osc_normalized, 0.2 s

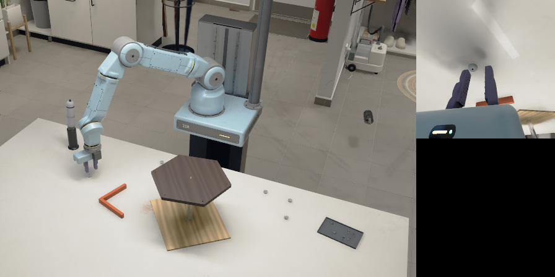R 505 -318 34, 0 0 -100, -87 50 0, 28. Base. Camera 1853 623 1266, -79 -27 -56, -36 93 6

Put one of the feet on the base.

[0.057, -0.014, -0.048, 0.000, 0.000, 0.000, 0.22, 0.000, 0.000, 0.000]
